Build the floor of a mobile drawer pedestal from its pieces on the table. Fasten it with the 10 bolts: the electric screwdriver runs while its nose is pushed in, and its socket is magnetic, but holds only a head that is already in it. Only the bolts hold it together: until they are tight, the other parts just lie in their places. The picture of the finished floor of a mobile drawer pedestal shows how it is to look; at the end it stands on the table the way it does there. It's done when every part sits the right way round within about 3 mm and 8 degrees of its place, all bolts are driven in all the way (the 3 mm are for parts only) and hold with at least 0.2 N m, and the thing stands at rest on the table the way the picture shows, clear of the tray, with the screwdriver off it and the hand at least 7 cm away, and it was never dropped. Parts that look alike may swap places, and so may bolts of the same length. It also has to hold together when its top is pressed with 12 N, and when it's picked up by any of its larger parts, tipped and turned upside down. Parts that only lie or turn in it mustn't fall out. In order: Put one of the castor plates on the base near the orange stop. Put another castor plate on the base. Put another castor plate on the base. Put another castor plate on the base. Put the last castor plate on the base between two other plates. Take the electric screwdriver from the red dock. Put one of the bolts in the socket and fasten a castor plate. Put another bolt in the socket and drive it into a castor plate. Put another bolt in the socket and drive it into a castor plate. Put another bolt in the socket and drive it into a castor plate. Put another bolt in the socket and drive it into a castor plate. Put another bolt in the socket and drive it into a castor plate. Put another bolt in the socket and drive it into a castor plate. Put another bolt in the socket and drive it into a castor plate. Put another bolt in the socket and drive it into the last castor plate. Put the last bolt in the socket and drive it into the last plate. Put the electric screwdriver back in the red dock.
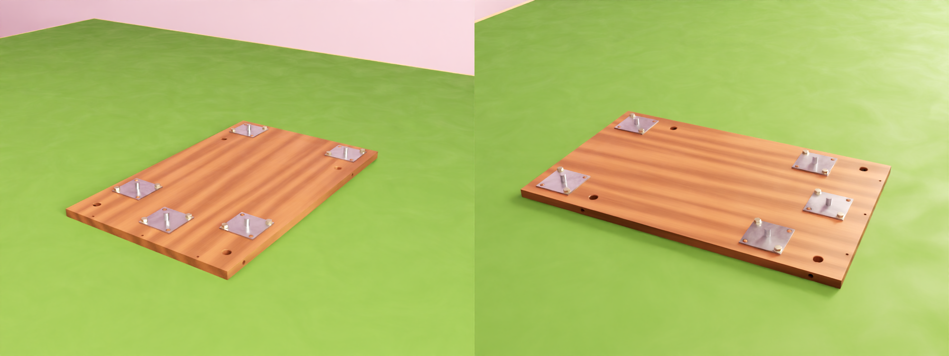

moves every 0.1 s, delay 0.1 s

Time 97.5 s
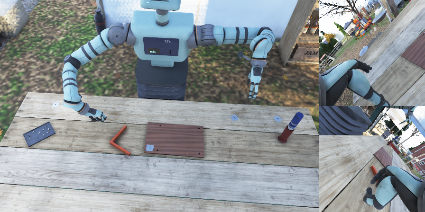C551 R412771447505600501600495493006t515526590i515552591m505537562e377726513 L602710443501600501510499599080t513510603i518411604m503411605e637694528

R462497536500498500500
R462500536500498500500
R461503535501498500500
R465509533501498501500e496495526
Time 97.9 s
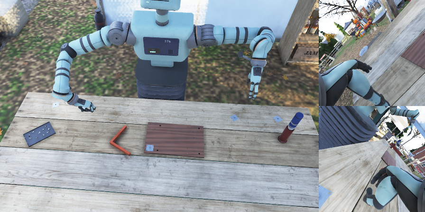C551 R395771463505600501600495496006t515526590i515552591m505537562e371719529 L602710443501600501510499599080t513510603i518411604m503411605e637694528

R470516529
R479518523501499500500
R486515516
R493509509
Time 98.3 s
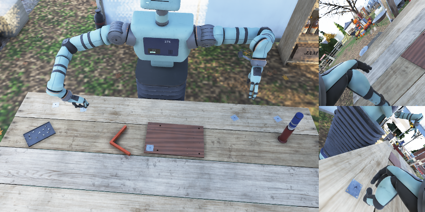C551 R384778474505600502600495498006t515526590i515552591m505537562e370719540 L602710443501600501510499599080t513510603i518411604m503411605e637694528

hold
hold
hold
hold
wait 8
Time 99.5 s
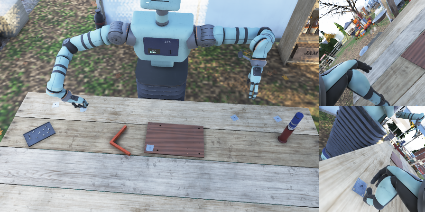C551 R383780475504600502600496498006t515526590i515552591m505537562e370719541 L602710443501600501510499599080t513510603i518411604m503411605e637694528

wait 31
R500500502
R500503504
R500506505
R500509506
R500511506
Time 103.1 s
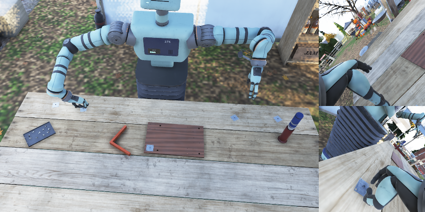C551 R383781476504600502600496498006t515526590i515552591m505537562e371720542 L602710443501600501510499599080t513510603i518411604m503411605e637694528

R500509504
R500507502
R501505500
R501502500
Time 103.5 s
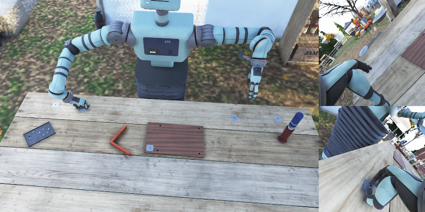C551 R383786478504600502600496498006t515526590i515552591m505537562e372723542 L602710443501600501510499599080t513510603i518411604m503411605e637694528

R500500500i500500501
hold
Rt500500501
hold
hold
Ri499501501
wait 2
Ri499502502
Rt500504500i500497501
Ri501496501
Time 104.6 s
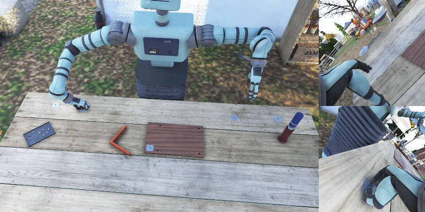C551 R383787477504600502600496498005t515527590i515552591m505537562e372724542 L602710443501600501510499599080t513510603i518411604m503411605e637694528

Rt500504500i501495500
Rt500503500i501495500
Rt500503500i500496500
Ri500501500
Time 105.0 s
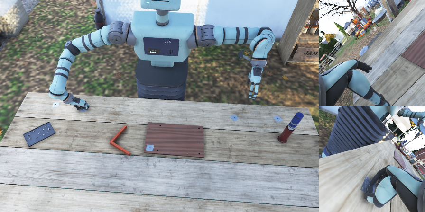C551 R383787477504600502600496498000t515531590i516547591m505537562e372724542 L602710443501600501510499599080t513510603i518411604m503411605e637694528

Rt500499500i500499500
Rt500499499m500500499
R500499501i500498500m500500498
R500496501t500500499
R500492501t500501500m500500498
R500487501
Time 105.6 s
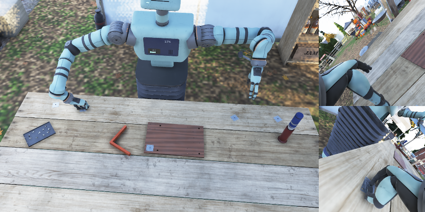C551 R383786477504600502600496498000t514530590i516546591m505537560e372723542 L602710443501600501510499599080t513510603i518411604m503411605e637694528

R500486502
R500488502500499500500i500499499
R500492502
Rt500502499
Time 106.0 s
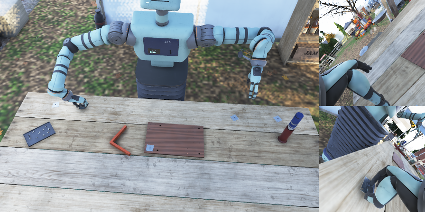C551 R383781478504600502600496498000t514530590i516546591m505537559e371720543 L602710443501600501510499599080t513510603i518411604m503411605e637694528

hold
hold
hold
hold
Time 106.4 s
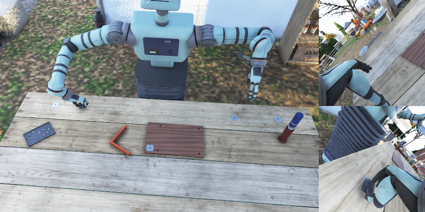C551 R383781478504600502600496498000t514531590i516546591m505537559e371719543 L602710443501600501510499599080t513510603i518411604m503411605e637694528

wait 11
R501497500500501500500
R505493497500503500500
R512488493499506500500
R521485488499512500500
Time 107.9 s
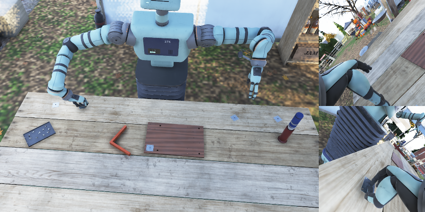C551 R385779477504600502600496495000t514531590i516546591m505537559e370718543 L602710443501600501510499599080t513510603i518411604m503411605e637694528

R529484483500517500500
R537488478500521500500
R542494475499523499500
R544499476499524499500
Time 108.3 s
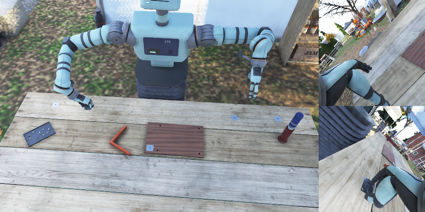C551 R399774469504600501595497468000t514531590i516546591m505537559e370719541 L602710443501600501510499599080t513510603i518411604m503411605e637694528

R544502478499525500500e506515488
R543501480499524499500
R542499482499523499500
R541499484499522500500e511523481
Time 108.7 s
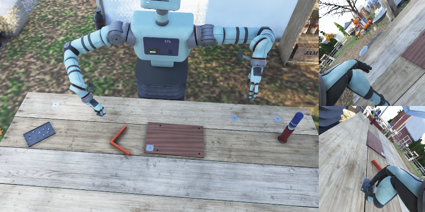C551 R416775460504600500580497440000t514531590i516546591m505537559e372724537 L602710443501600501510499599080t513510603i518411604m503411605e637693528

R540498484499521500500
R541499486499522499500
R543500489499522499500e528537477
R546500491499523500500
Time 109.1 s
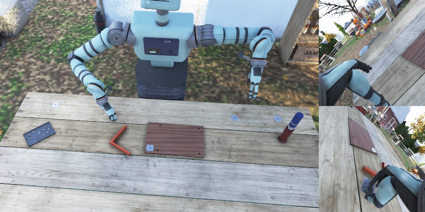C551 R435775453504600499555497417000t514531590i516545591m505537559e378735527 L602710443501600501510499599080t513510603i518411604m503411605e637694528

R548500491499524500500
R551499492499524500500
R553498494499525501500
R552499496499525501500
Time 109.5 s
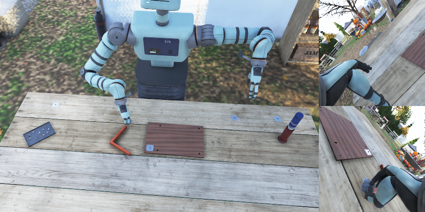C551 R458776448504600497522496403000t514531590i516545591m505537559e397752514 L602710443501600501510499599080t513510603i518411604m503411605e637694528

R550500498500524500500
R546505500500522500500
R541509501499519501500
R529510501499514501500
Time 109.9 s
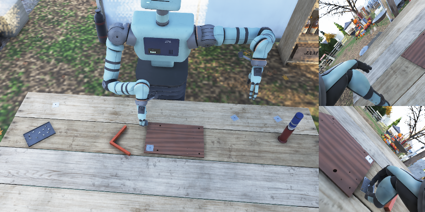C551 R483778446502600496482496402000t514531590i516545591m505537559e434765508 L603710443501600501510499599080t513510603i518411604m503411605e637694528

R517508501500509500500
R507504501
hold
hold
